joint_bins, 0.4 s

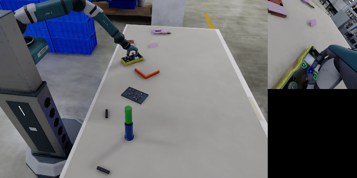R joints 55 74 70 0 -4, 470 -554 780, -4 -2 -100, 63 -78 -1, 9, tips 18 29 107, 18 62 108, 7 44 66. Torso joints 710. Base. Camera -761 -729 1551, 74 10 -66, 13 -99 0

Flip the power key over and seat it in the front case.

128 129 127 127 128 14 128 128 128 128 128 128 128 128 128 128 128 128 128
